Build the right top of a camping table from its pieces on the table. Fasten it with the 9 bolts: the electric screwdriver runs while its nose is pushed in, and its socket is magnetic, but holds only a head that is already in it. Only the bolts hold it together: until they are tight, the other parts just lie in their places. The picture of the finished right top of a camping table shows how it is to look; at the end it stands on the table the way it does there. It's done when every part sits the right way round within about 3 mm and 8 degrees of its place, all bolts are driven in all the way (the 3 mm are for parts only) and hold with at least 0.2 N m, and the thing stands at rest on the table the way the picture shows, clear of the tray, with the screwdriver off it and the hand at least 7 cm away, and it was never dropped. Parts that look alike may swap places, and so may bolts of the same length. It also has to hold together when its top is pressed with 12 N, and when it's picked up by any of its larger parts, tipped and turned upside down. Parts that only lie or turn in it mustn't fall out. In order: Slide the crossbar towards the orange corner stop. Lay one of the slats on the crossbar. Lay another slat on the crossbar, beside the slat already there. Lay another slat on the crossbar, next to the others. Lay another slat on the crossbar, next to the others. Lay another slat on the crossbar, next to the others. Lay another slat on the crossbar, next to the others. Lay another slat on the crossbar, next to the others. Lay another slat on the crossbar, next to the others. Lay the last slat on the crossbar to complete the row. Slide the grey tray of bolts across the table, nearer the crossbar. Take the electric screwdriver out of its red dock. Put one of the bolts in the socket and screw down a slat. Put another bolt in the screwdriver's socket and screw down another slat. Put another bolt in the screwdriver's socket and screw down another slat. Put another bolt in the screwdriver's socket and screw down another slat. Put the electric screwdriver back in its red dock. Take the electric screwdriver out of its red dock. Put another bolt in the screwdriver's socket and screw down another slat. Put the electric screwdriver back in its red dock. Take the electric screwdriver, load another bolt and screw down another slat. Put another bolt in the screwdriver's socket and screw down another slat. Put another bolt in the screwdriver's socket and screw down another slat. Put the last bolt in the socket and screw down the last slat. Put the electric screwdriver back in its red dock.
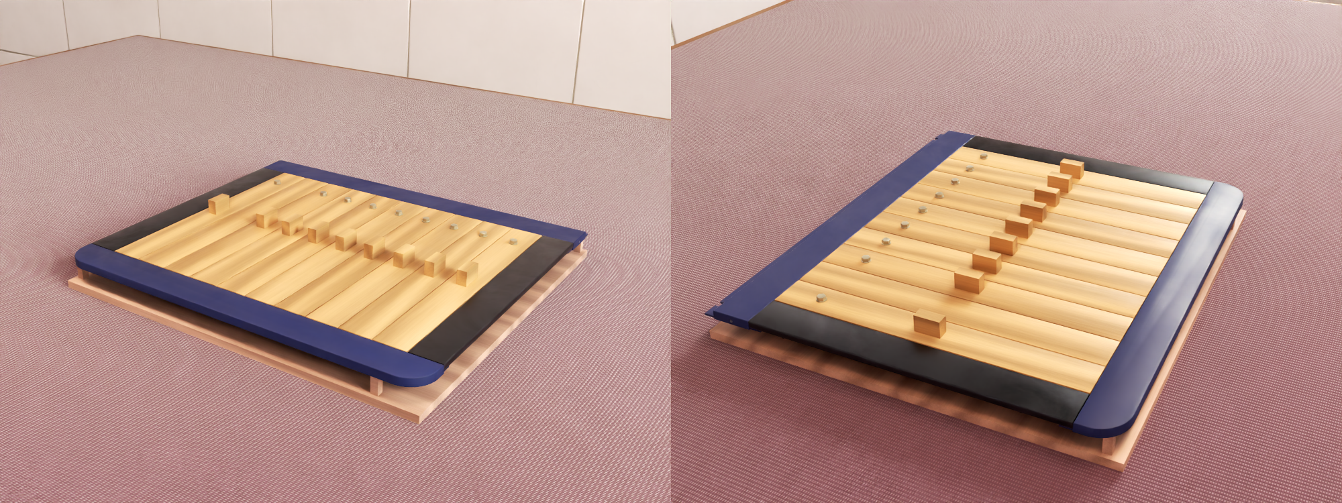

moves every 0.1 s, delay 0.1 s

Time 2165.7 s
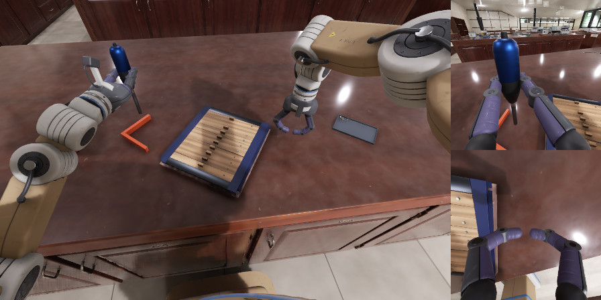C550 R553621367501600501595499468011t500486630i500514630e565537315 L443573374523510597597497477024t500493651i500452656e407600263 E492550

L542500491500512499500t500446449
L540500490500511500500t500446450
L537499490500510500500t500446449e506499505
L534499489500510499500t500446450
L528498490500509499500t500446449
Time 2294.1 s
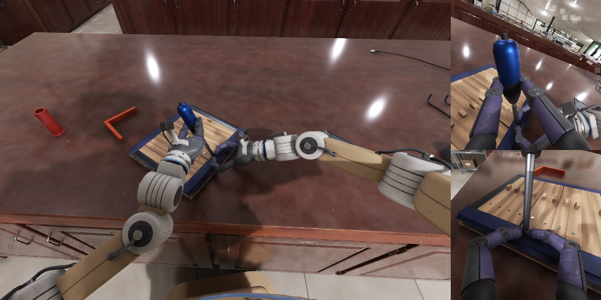C550 R490633352411540520522499598011t500486630i500513631e587584299 L482598354524512596589458483017t500491650i500457657e424609254 E492550

R500498498 L496490499t502449453i498569482
Rt500498500 L494488500t502449455i498569482
R500497499 L493483501501501501500t502449453i498569482e491495509
Rt500501500 L493480503501502502500t502449454i498569482
R500495499t500501500 L492478506502504505500t502449453i498569482
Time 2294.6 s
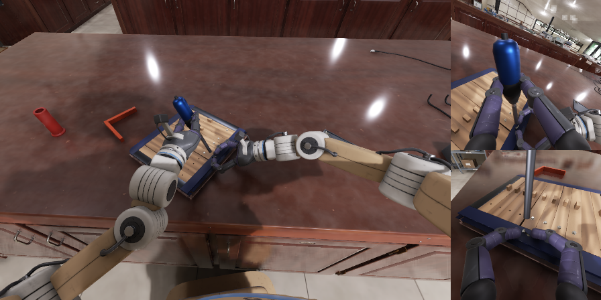C550 R490633352411540520522499598015t500484630i500515631e587584299 L479592354525512596589459482017t500491650i500457657e422608255 E492550

R501494498 L492478509504507508500t502449455i498569482
R504492498 L493477513505510511500t502449453i498569482
R508491497 L493478516506512513500t502449455i498569482
R512489496 L493480516506513514500t502449453i498569482
R515489495 L494482514505512514500t502449454i498569482
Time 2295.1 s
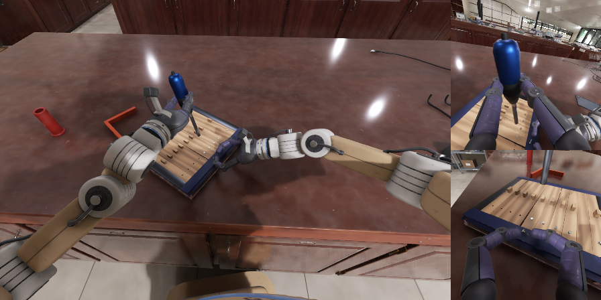C550 R493630351411540520522499598014t500485630i500515631e590583298 L476581361537510592591477465017t500491650i500457657e411601263 E492550

R520489495 L495485512504511512500t502449453i498569482e478475519
R522490494 L496487509503509509500t502449454i498569482
R519491495 L497491506502506506500t502449453i498569482
R515492496 L498492503502504504500t502449455i498569482
R510494497 L498496501501502503500t502449453i498569482
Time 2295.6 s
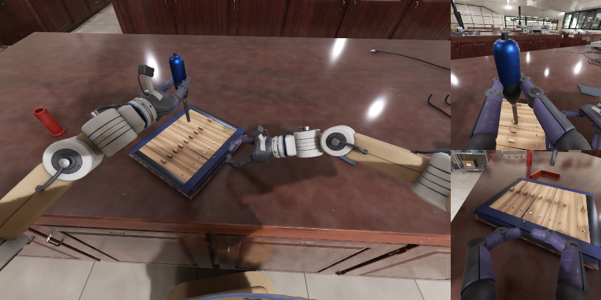C550 R502625349411540520522499598014t500485630i500515631e599581295 L474575367549511586587494451017t500491650i500457657e401590271 E492550

R506496497 Lt502449455i498569482
Lt502449453i498569482
Lt502449455i498569482
Lt502449453i498569482
Lt502449455i498569482
Lt502449453i498569482
Lt502449455i498569482
Lt502449453i498569482
Lt502449455i498569482
Lt502449453i498569482
Lt502449454i498569482
Lt502449453i498569482
Lt502449455i498569482
Lt502449453i498569482
Lt502449455i498569482
Lt502449453i498569482
